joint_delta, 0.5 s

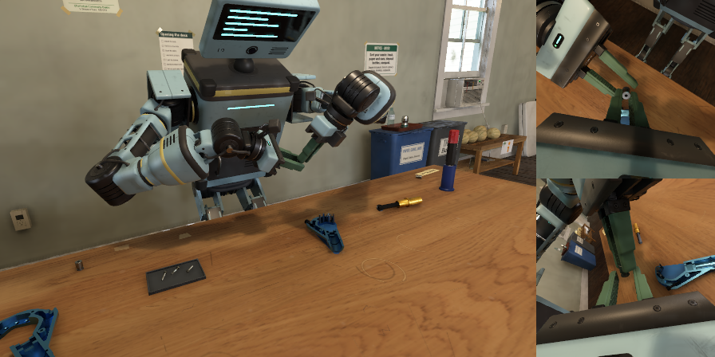R joints 82 39 -53 116 98 -53 -2, 457 -10 943, 0 90 -43, 86 -22 -45, 26. L joints 114 17 -74 77 -60 98 -92, 473 5 958, -52 -35 -78, -42 90 -13, 13. Torso joints 357. Base. Camera 1115 -438 1143, -85 44 -29, 47 88 -5

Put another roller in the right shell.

R495550536514551470466500 L502504490506490494497487 B500500500
